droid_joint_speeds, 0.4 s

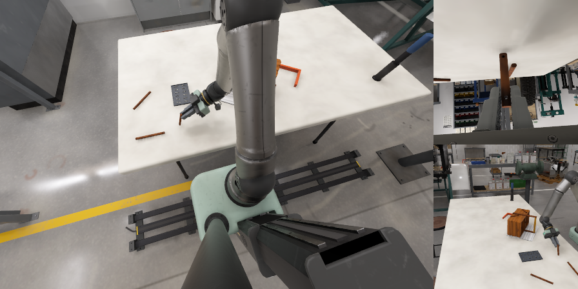R joints 0 30 -4 129 73 67 -157, 412 172 69, -7 87 -49, -100 -7 0, 12. Torso joints 401. Base. Camera -10 134 629, 39 -11 -91, -28 -96 0

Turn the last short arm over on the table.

[-0.06, -0.07, -0.09, 0.00, -0.16, -0.20, 0.12, 0.91, 0.000, 0.000, 0.000, 0.000]
